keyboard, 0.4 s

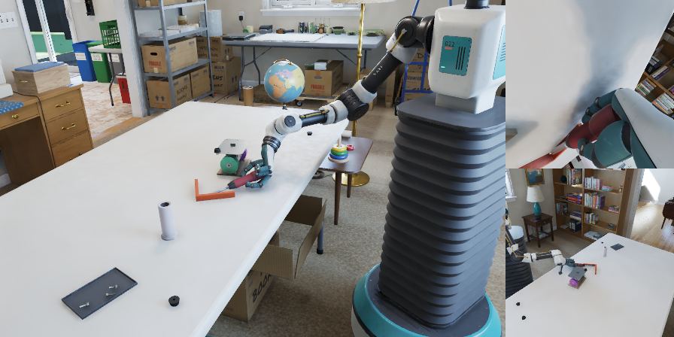R -50 645 1282, -87 27 -42, 49 59 -64, 23, tips 15 31 123, 24 67 125, 6 70 125, -10 43 56, -22 42 51. Base. Camera 682, -2 43 90, 100 4 0

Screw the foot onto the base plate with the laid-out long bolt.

> a3 r1 x15 thumb 1 1 1
